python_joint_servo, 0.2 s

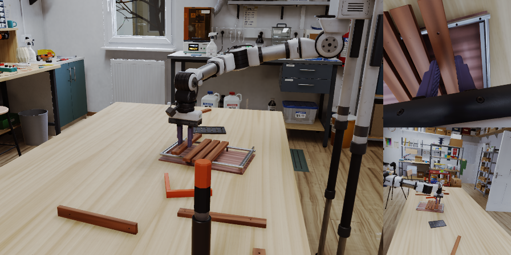R joints 6 79 -94 75 -100 83 -8, 748 323 61, 0 0 -100, 98 -20 0, 25. Torso joints 683. Base. Camera 501 1527 494, 17 -94 -29, -98 -19 1
arm.servo_j([0.105, 1.382, -1.646, 1.317, -1.741, 1.450, -0.141])
arm.gripper.move(0.025)
torso.move(0.683)
base.move(0.000, 0.000, 0.000)

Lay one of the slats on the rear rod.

arm.servo_j([0.104, 1.382, -1.645, 1.317, -1.741, 1.451, -0.133])
arm.gripper.move(0.000)
